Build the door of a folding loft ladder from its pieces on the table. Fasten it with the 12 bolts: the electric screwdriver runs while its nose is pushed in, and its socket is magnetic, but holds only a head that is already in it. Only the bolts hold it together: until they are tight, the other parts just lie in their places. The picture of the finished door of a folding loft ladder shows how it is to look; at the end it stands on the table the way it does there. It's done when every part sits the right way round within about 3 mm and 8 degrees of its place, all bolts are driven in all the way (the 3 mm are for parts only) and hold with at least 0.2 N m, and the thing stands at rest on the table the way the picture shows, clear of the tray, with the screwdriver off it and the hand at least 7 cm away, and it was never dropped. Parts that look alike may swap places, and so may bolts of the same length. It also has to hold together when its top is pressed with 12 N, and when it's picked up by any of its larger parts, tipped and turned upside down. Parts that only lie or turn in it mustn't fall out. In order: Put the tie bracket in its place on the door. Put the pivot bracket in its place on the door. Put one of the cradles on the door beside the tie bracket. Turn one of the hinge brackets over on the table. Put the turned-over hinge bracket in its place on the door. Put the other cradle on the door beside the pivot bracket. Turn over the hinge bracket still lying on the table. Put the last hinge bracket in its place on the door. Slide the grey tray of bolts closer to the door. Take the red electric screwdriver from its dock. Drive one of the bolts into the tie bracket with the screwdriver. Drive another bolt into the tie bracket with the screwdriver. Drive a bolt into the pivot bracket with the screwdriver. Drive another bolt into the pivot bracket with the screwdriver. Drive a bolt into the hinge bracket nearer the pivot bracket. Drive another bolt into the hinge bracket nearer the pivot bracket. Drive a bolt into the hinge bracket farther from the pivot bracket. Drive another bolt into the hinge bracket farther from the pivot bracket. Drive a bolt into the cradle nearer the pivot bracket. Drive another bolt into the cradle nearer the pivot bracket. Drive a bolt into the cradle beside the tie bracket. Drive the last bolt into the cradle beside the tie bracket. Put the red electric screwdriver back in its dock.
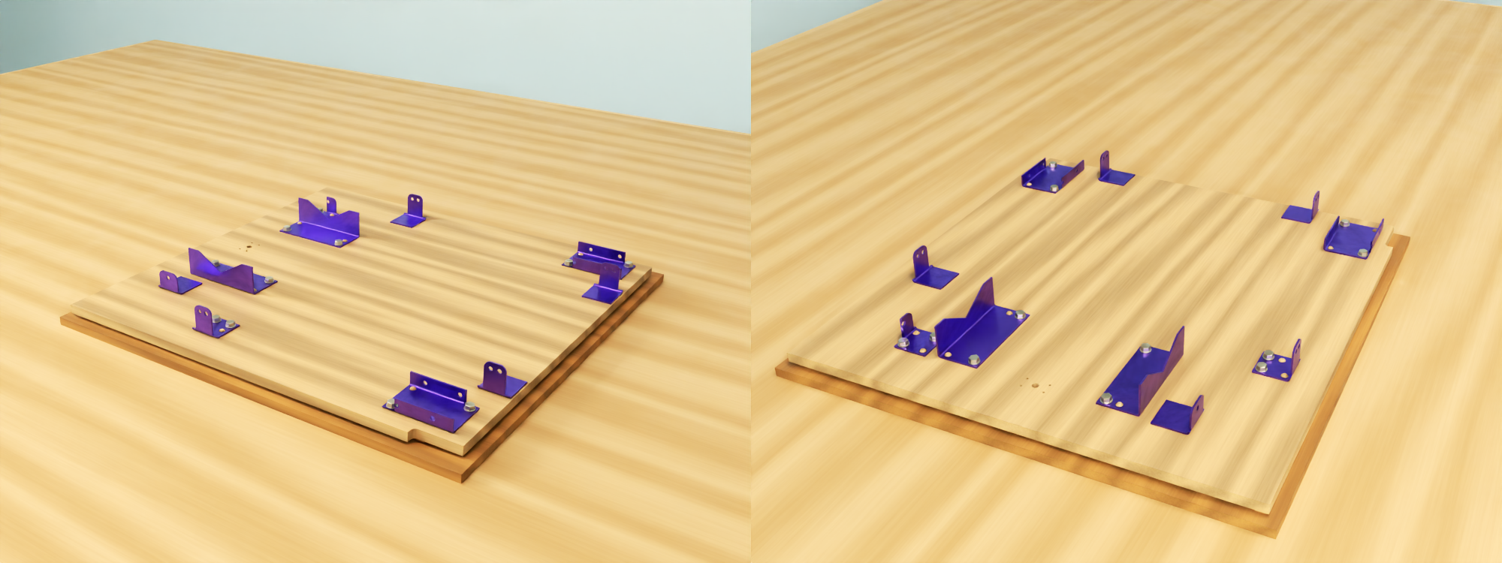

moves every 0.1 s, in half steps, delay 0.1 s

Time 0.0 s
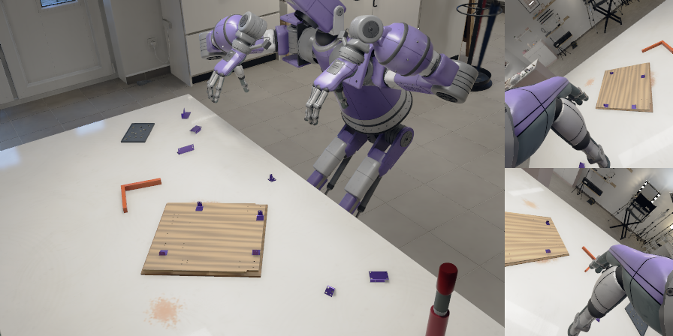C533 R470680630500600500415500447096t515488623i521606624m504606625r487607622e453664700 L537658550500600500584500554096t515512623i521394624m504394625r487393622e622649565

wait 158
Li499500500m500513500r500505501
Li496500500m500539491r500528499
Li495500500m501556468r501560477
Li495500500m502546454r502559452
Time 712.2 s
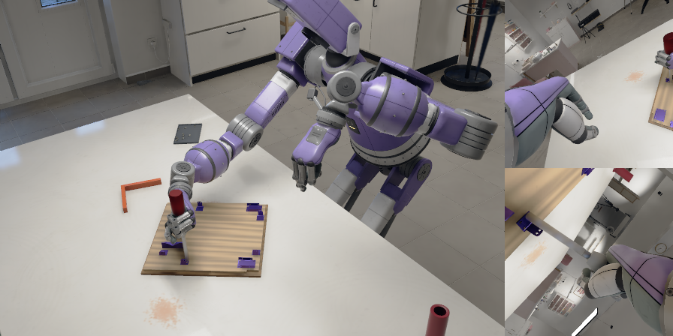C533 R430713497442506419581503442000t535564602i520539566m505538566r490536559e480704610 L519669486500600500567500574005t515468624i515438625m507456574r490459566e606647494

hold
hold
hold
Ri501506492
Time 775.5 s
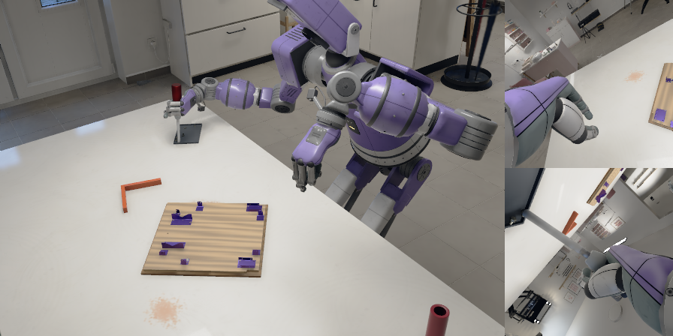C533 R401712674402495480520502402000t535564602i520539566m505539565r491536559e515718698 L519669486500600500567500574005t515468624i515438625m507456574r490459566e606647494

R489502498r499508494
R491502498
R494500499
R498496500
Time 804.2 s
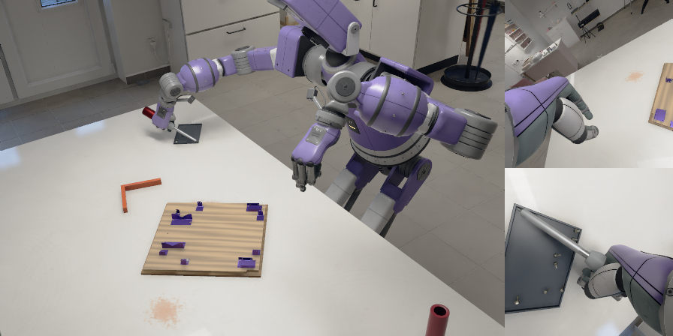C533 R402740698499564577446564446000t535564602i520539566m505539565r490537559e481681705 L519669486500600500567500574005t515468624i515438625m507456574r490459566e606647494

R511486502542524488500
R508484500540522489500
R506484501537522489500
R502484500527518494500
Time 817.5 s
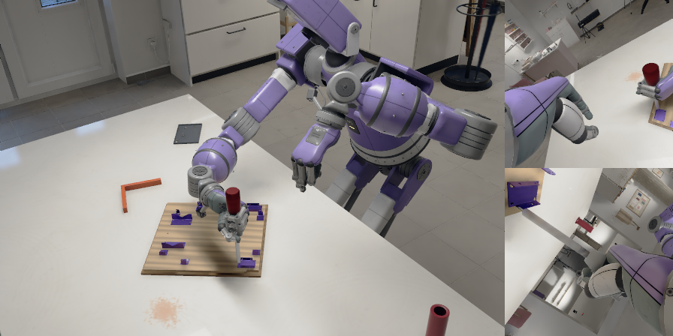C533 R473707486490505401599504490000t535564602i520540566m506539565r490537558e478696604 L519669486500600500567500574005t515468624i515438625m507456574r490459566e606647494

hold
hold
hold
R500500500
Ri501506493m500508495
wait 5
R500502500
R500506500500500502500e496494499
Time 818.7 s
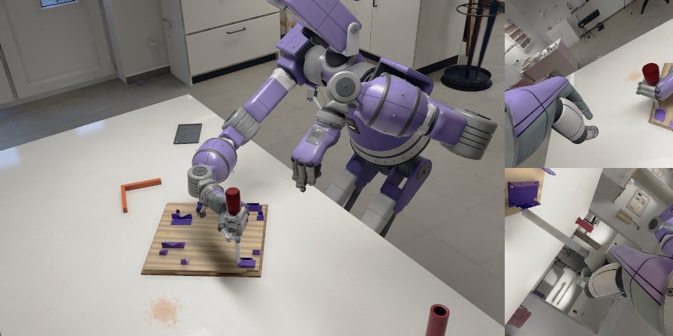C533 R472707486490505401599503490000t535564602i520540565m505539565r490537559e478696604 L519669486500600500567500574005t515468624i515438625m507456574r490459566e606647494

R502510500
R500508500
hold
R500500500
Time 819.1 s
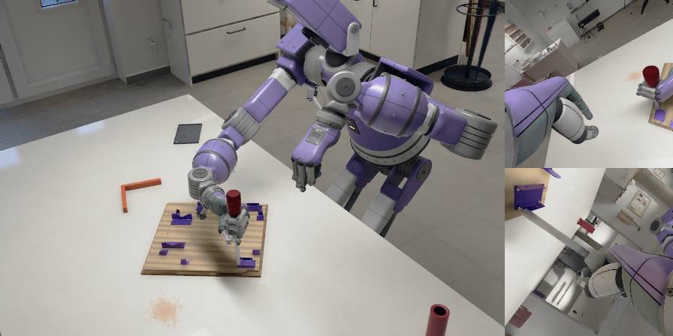C533 R473709486490504401599504490000t535564602i520540565m505539565r490537559e478696604 L519669486500600500567500574005t515468624i515438625m507456574r490459566e606647494

R500502500
R500504500
R500504502
hold
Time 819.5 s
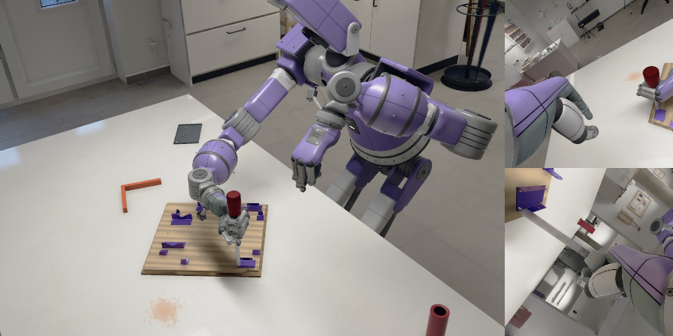C533 R473709486490504401599504490000t535564602i520540565m505539565r490537559e478696604 L519669486500600500567500574005t515468624i515438625m507456574r490459566e606647494

Rm500508494
R500500500
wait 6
Ri500506493
R500504500
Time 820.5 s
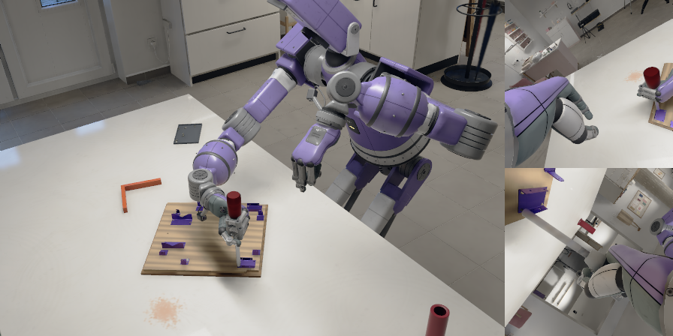C533 R473710486490504401599504490000t535564602i520540565m505539565r490537559e478696604 L519669486500600500567500574005t515468624i515438625m507456574r490459566e606647494

R500514500m500508495
R500522500
R500524500
R498518500502500500500
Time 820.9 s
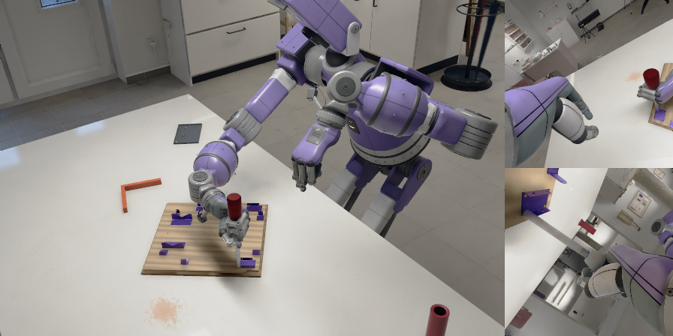C533 R473712486490505401599504491000t535564602i520540565m505539565r490537559e479696603 L519669486500600500567500574005t515468624i515438625m507456574r490459566e606647494

R499512502
hold
hold
Rm501508495
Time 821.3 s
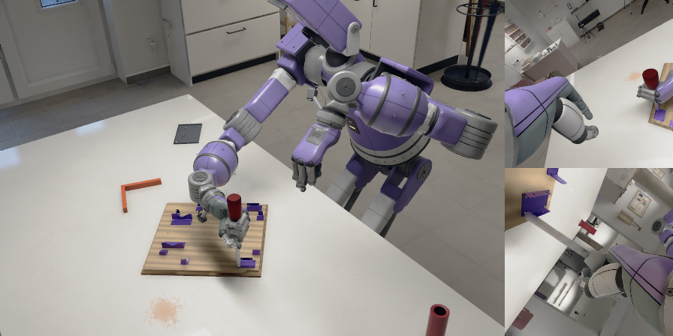C533 R473712486490506401599504491000t535564602i520540565m505539565r490537559e479696603 L519669486500600500567500574005t515468624i515438625m507456574r490459566e606647494

hold
hold
R499514502
hold
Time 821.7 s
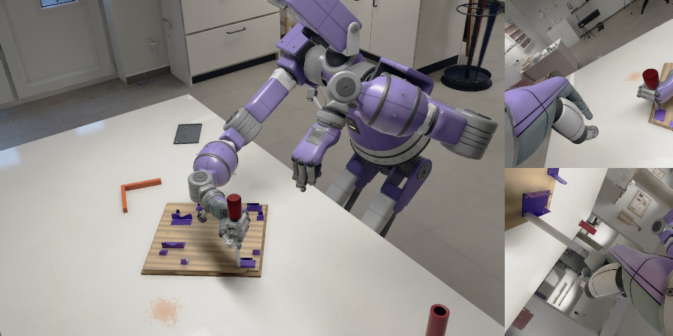C533 R473712486490506401599504491000t535564602i520540565m506539565r490537559e479696603 L519669486500600500567500574005t515468624i515438625m507456574r490459566e606647494

Ri501506493m500508495
hold
hold
hold
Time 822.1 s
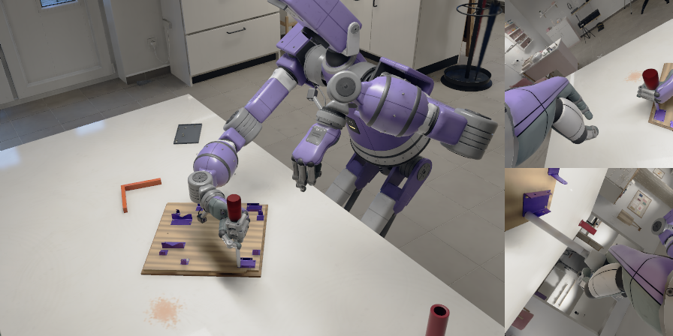C533 R473712485490506401599504491000t535564602i520540565m506539565r490537559e479696602 L519669486500600500567500574005t515468624i515438625m507456574r490459566e606647494

hold
R501514504
Rm499508494
hold
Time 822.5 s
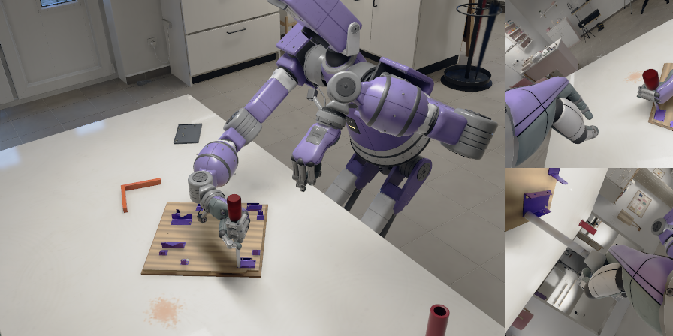C533 R473712486490506401599504491000t535564602i520540565m506539565r490537559e479696603 L519669486500600500567500574005t515468624i515438625m507456574r490459566e606647494

hold
hold
hold
R499514502
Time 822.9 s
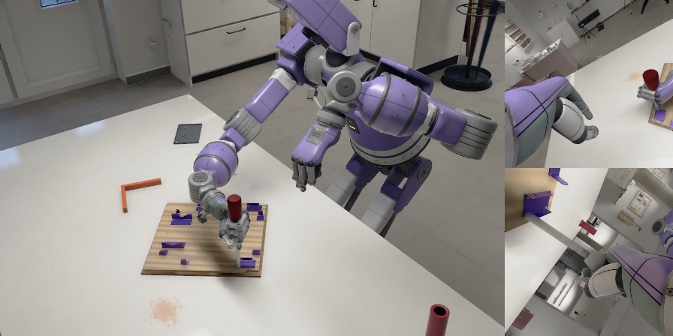C533 R473712486490506401599504491000t535564602i520540565m505539565r490537559e479696603 L519669486500600500567500574005t515468624i515438625m507456574r490459566e606647494

hold
hold
Rm501508495
Ri501507494
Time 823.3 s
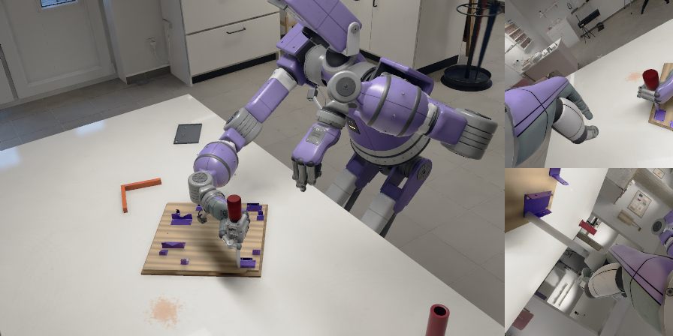C533 R473712485490506401599504491000t535564602i520540565m505539565r490537559e479696602 L519669486500600500567500574005t515468624i515438625m507456574r490459566e606647494

hold
hold
Rr500507495
hold
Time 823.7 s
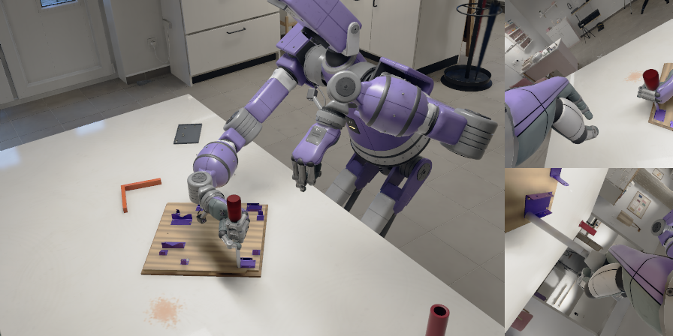C533 R473712486491506401600504491000t535564602i520540566m506539565r490537559e479696602 L519669486500600500567500574005t515468624i515438625m507456574r490459566e606647494

Ri501506493
hold
Rr500507494
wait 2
Ri501506492m499508494
Rr499507495
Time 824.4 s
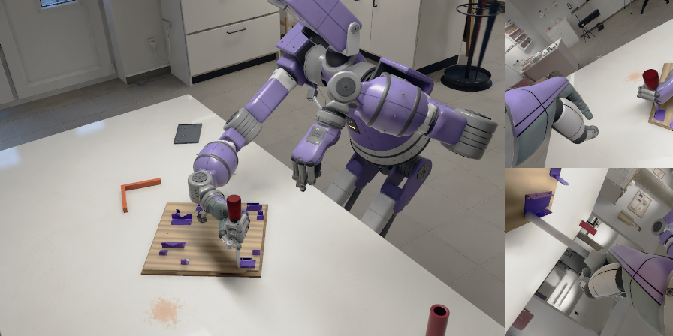C533 R473712486491506401599504491000t535564602i520540566m506539565r491537559e479696602 L519669486500600500567500574005t515468624i515438625m507456574r490459566e606647494

hold
hold
hold
hold
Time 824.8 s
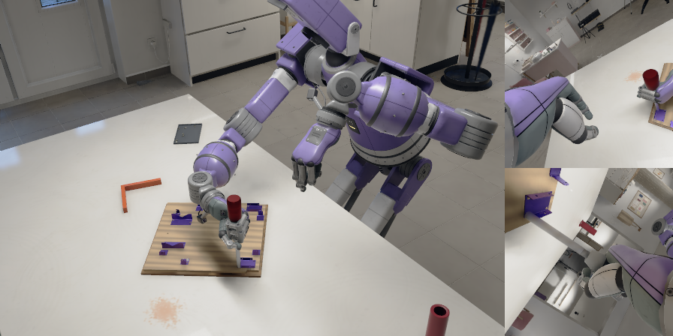C533 R473712486491506401599504491000t535564602i521540565m505539565r490537559e479696602 L519669486500600500567500574005t515468624i515438625m507456574r490459566e606647494

hold
hold
Rm501508494
hold
hold
hold
hold
Ri500506493
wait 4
Rm500508495
hold
Ri501506493
Rm499508494
hold
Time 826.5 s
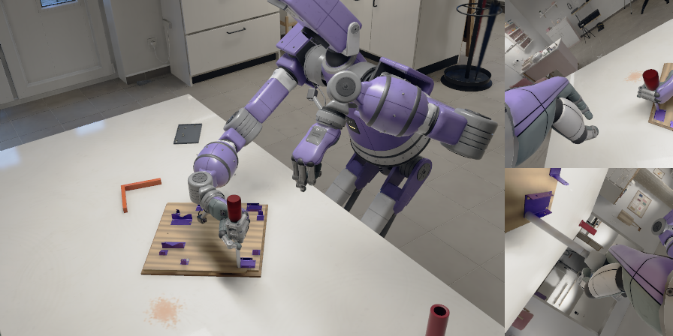C533 R473712486491506401599504491000t535564602i520540565m506539565r490537559e479696602 L519669486500600500567500574005t515468624i515438625m507456574r490459566e606647494

hold
hold
hold
hold
Rm501508495
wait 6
R501508504
R500468502e480492513
R500428502
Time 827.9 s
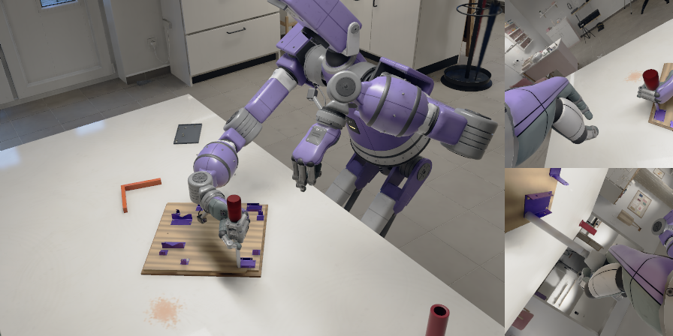C533 R473712486490506401599504491000t535564602i520540565m506539565r490537559e479696603 L519669486500600500567500574005t515468624i515438625m507456574r490459566e606647494

R499426515499498502500
R497458533501496506500m499508494
R491482560502492510500
R490484582503490514500
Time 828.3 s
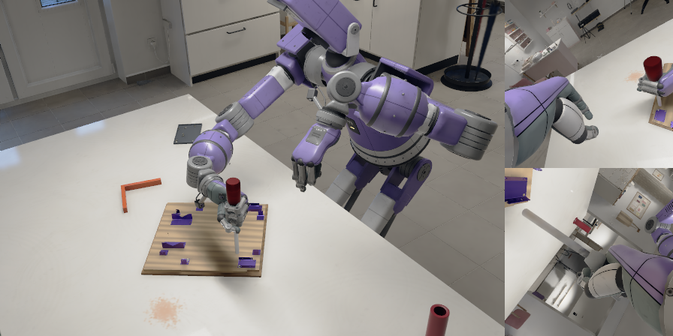C533 R473700489491506401599507492000t535564602i520540565m506539565r490537559e472692609 L519669486499600500567500574005t515468624i515438625m507456574r490459566e606647494

R489486603504488518500
R488488609505488519500
R487492614506486519500
R485494614505486519500r499507494
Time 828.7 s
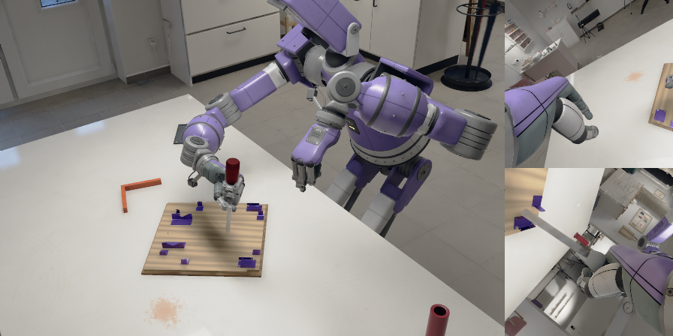C533 R471698508497507400598518499000t535564602i520540565m505539565r490537559e462691628 L519669486499600500567500574005t515468624i515438625m507456574r490459566e606647494

R485498612504486518500
R486502610504486518500
R488506609505488519500m500508495
R490506607502488518500
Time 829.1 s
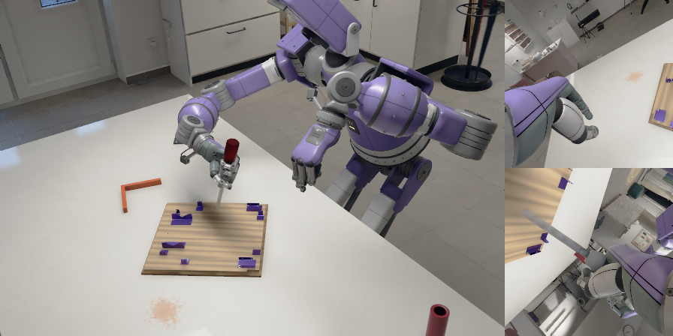C533 R468697532505510401594532508000t535564602i520540565m505539565r490537558e458689648 L519669486500600500567500574005t515468624i515438625m507456574r490459566e606647494

R488508609502486518500
R487512612502486518500
R483512611502488518500r499507495
R483510611502488518500
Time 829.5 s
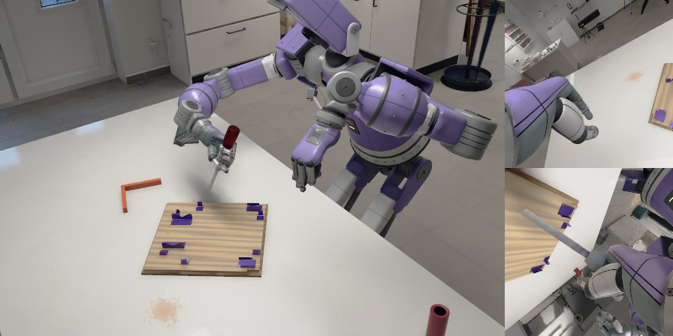C533 R466699555512512401588544516000t535564602i520540565m505539565r490537558e459686668 L519669486500600500567500574005t515468624i515438625m507456574r490459566e606647494

R483510613500488518500
R485514614500488518500m501508495
R485518614500488516500
R487520612500488516500
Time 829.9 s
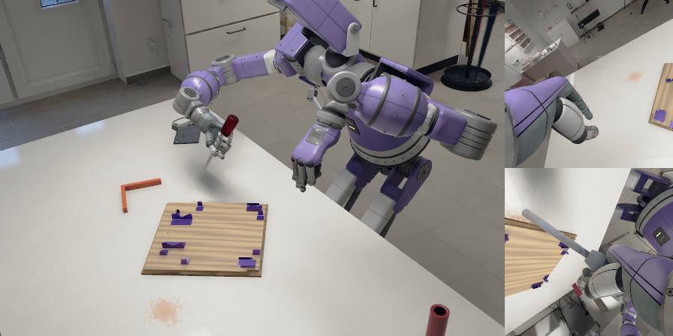C533 R463702578518514403580555522000t535564602i520540565m505539565r490537559e465681686 L519669486500600500567500574005t515468624i515438625m507456574r490459566e606647494

R486522610500488516500
R483524613500488518500r500507495
R483524613500488518500
R483522611500488516500m499508495
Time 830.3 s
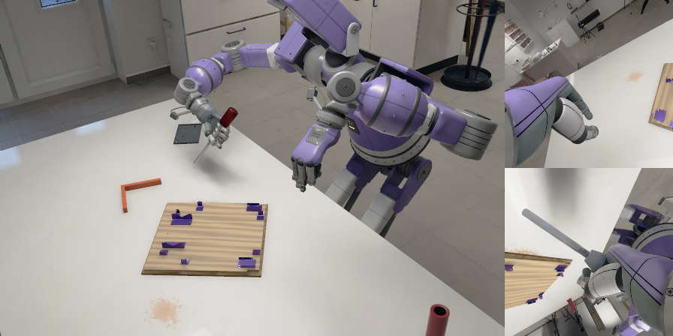C533 R460707601524515404571565528000t535564602i520540565m506539565r490537559e474673700 L519669486500600500567500574005t515468624i515438625m507456574r490459566e606647494

R482524607500490516500
R480528607498490517500
R480528609497490515500
R482528607499490515500
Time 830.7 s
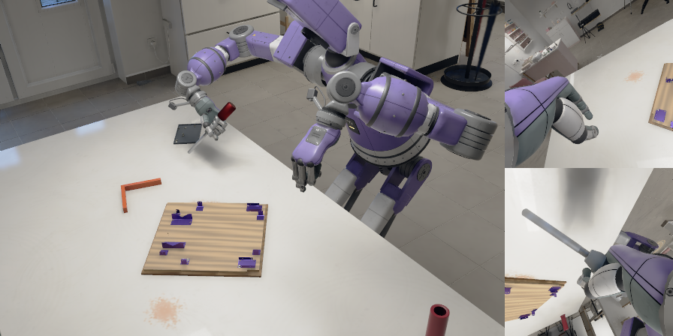C533 R457713624529517406560574531000t535564602i520540565m505539565r490537559e481663709 L519669486500600500567500574005t515468624i515438625m507456574r490459566e606647494

R483530604500490516500
R483532604498488517500m500508494
R481534603497490515500
R480534601499490515500
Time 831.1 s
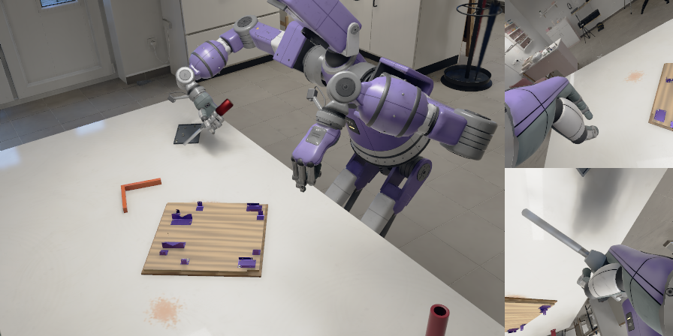C533 R453719647534518408548581534000t535564602i520540565m505539565r490537559e486657713 L519669486500600500567500574005t515468624i515438625m507456574r490459566e606647494

R482532590499492513500
R484532580498492511500r499507495
R487530560498494509500
R491526539499496506500
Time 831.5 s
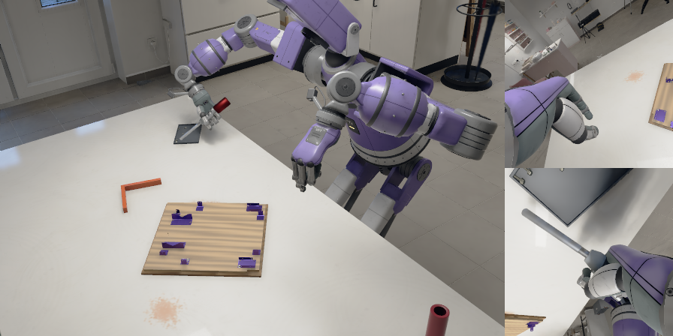C533 R449726666538519409539586534000t535564602i520540565m505539565r490537559e486657713 L519669486500600500567500574005t515468624i515438625m507456574r490459566e606647494

R494518520
R498512509
R500504502502500501500m500508495
R500500500
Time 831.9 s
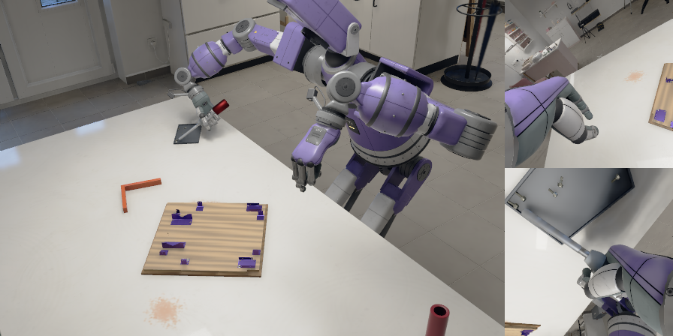C533 R448730672539519410536587534000t535564602i520540565m505539565r490537559e485660712 L519669486500600500567500574005t515468624i515438625m507456574r490459566e606647494

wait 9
Ri500506493
hold
hold
hold
hold
hold
hold
hold
hold
R498496500491506498500
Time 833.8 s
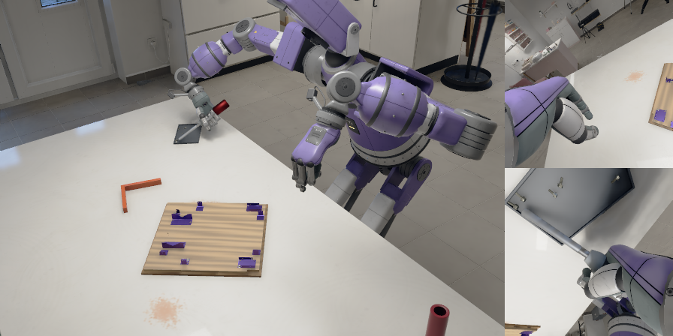C533 R448730672539519410535587534000t535564602i520540565m505539565r490537559e485660712 L519669486500600500567500574005t515468624i515438625m507456574r490459566e606647494

R496492499480512494500i501506493
R494490499471518490500
R491486498465520490500
R491490498469518491500
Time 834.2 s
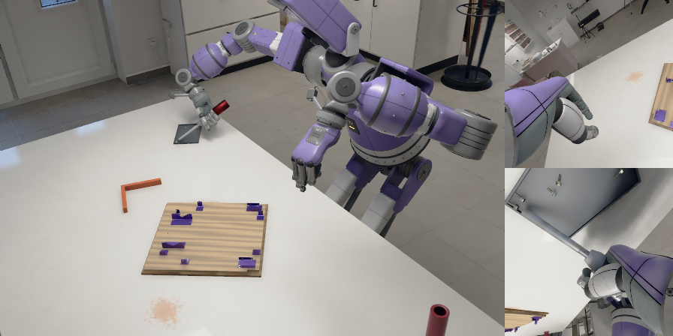C533 R447729671533506406541589520000t535564602i520540565m505539565r490537559e484662712 L519669486500600500567500574005t515468624i515438625m507456574r490459566e606647494

R494498499476514493500
R496504499487508495500
R500506498
R499508496
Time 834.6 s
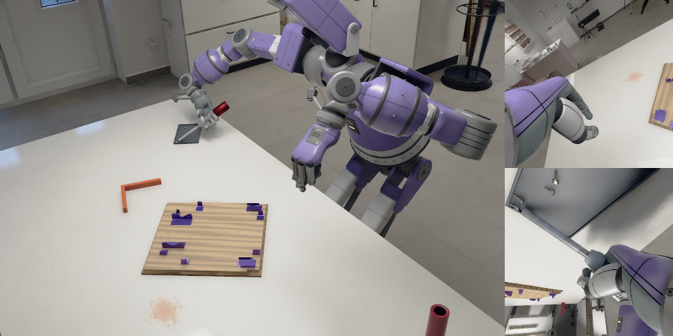C533 R445727671523487404547588499000t535564602i520540565m505539565r490537559e483667710 L519669486500600500567500574005t515468624i515438625m507456574r490459566e606647494

R499506496
R499504496
R499504496
R497502497
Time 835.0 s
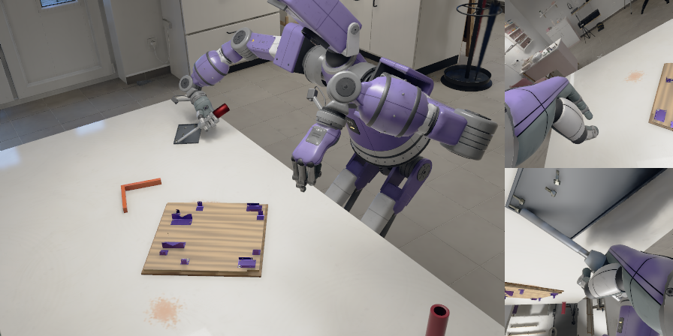C533 R445728670523486404546589498000t535564602i520539565m505539565r490537559e483668710 L519669486500600500567500574005t515468624i515438625m507456574r490459566e606647494

R497502497
R498502499m501508494
R498502499503498497500
R500506498513492501500
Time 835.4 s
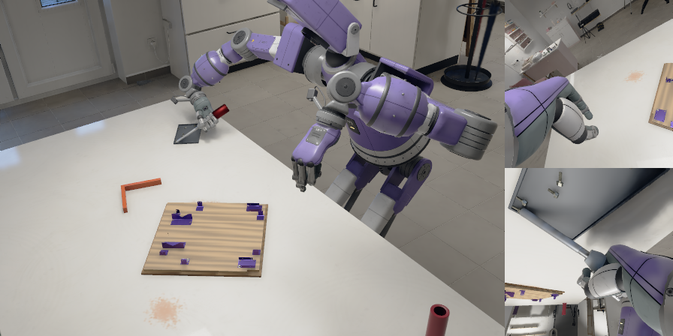C533 R444729670522487403546589499000t535564602i520539565m505539565r490537559e483668710 L519669486500600500567500574005t515468624i515438625m507456574r490459566e606647494

R502510500524486505500
R504512501530482507500
R506514501535480510500i501507494
R507516503537478510500r500507494
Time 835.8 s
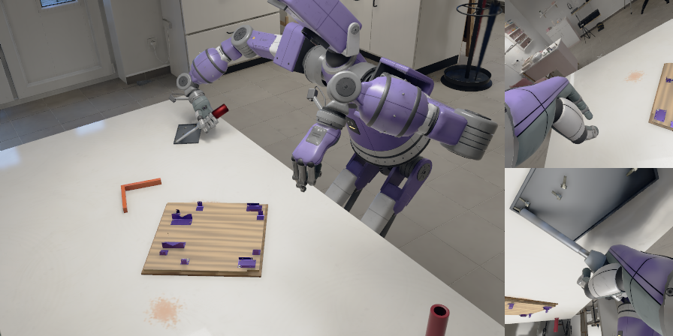C533 R445731670530502405541590515000t535564602i520539565m506539565r490537559e483665711 L519669486500600500567500574005t515468624i515438625m507456574r490459566e606647494

R505514505537476510500m500508495
R504514507540478511500
R504516507540478511500
R504514507538478512500
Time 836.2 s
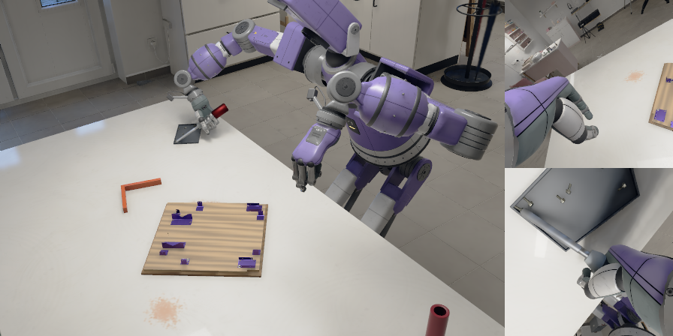C533 R447735671542530414528586543000t535564602i520540565m506539565r490537559e484660712 L519669486500600500567500574005t515468624i515438625m507456574r490459566e606647494

R504514507538478512500
R506514507537478510500m499508494
R505512503530482507500
R504508501519488504500
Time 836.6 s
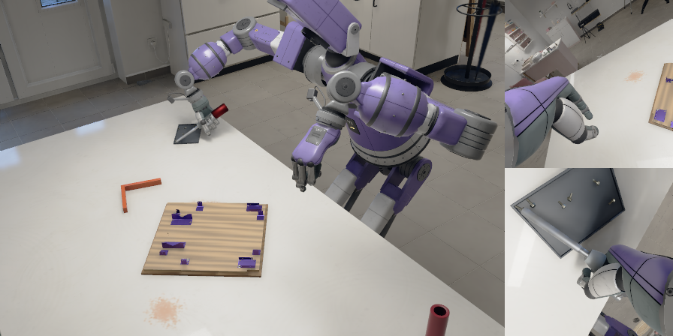C533 R448739674550555432512573567000t535564602i520540565m506539565r490537559e485659712 L519669486500600500567500574005t515468624i515438625m507456574r490459566e606647494

R504502499506496501500
R501492498486506493500
R499486496470516486500r499507494
R493482497457524481500
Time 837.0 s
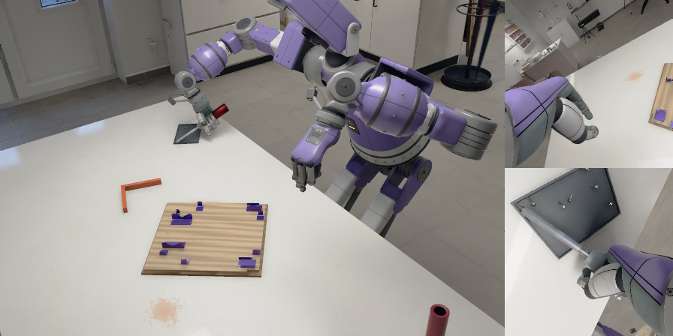C533 R449739674550558436509570570000t535564602i520540565m505539565r490537559e485658712 L519669486500600500567500574005t515468624i515438625m507456574r490459566e606647494

R491478496446530478500
R488476494444532478500
R490476492444532478500
R489478490448530477500
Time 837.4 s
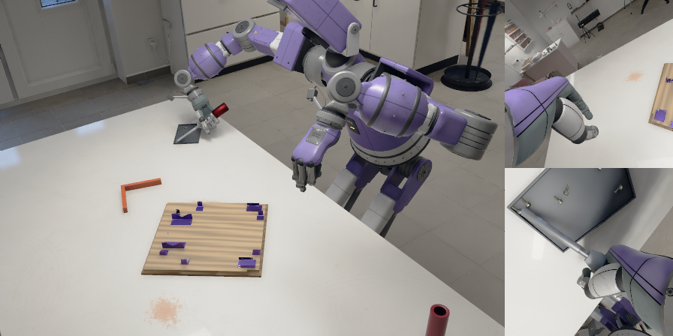C533 R447734672540523412531587537000t535564602i520540565m505539565r490537559e484661712 L519669486500600500567500574005t515468624i515438625m507456574r490459566e606647494

R489482490452528480500
R492490494468518487500m501508495
R497496497486508493500
R498502499
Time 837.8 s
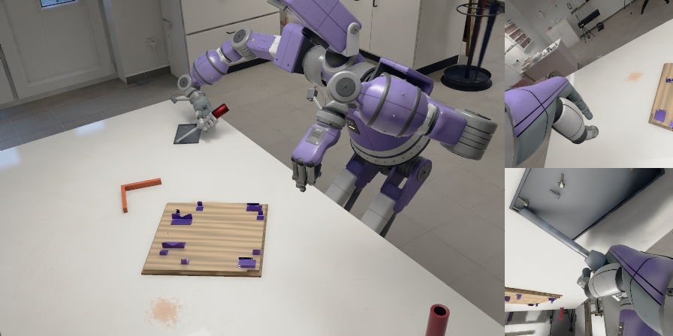C533 R444729670524489403545589501000t535564602i520540565m505539565r490537559e483668710 L519669486500600500567500574005t515468624i515438625m507456574r490459566e606647494

R500504500506496499500
R502508500517490502500
R506512501528484506500
R508514500535480508500
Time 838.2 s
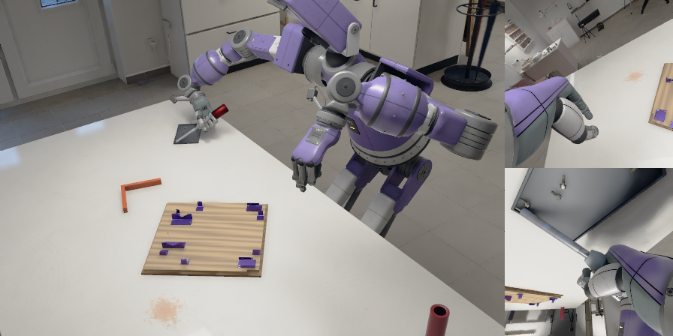C533 R444729670526493404544590505000t535564602i520540565m506539565r490537559e483667710 L519669486500600500567500574005t515468624i515438625m507456574r490459566e606647494

R508516500537478510500m500508495r499506493
R507514504537480510500
R506514507537478510500
R506514509539478509500
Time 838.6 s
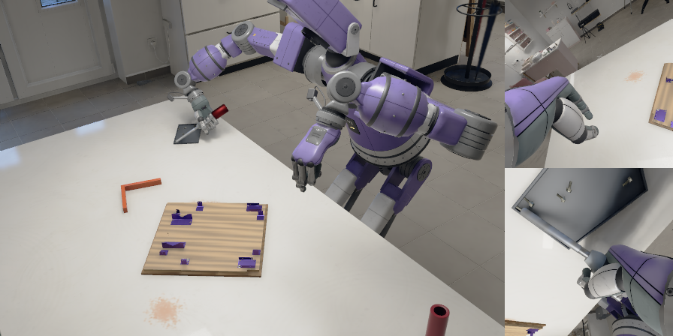C533 R446734671538519410532589533000t535564602i520540565m506539565r490537558e484662711 L519669486500600500567500574005t515468624i515438625m507456574r490459566e606647494

R506514507537478510500
R506514507540478511500
R505514505540480511500m499508495
R507510504533482509500
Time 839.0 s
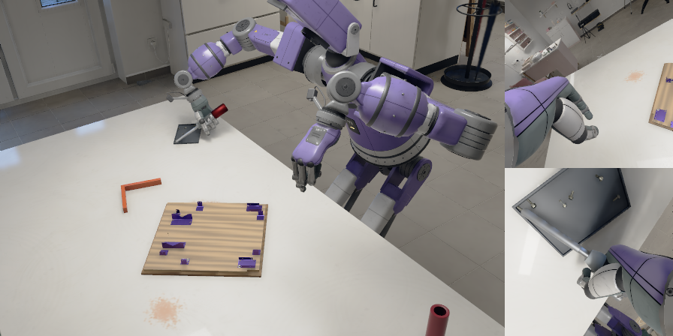C533 R448738673548546425517579559000t535564602i520540565m506539565r490537558e485659712 L519669486500600500567500574005t515468624i515438625m507456574r490459566e606647494

R507502504522486505500r500507494
R509494504513492501500e505502503
R511488502 Le500500500
R518478506i500507493e515486511
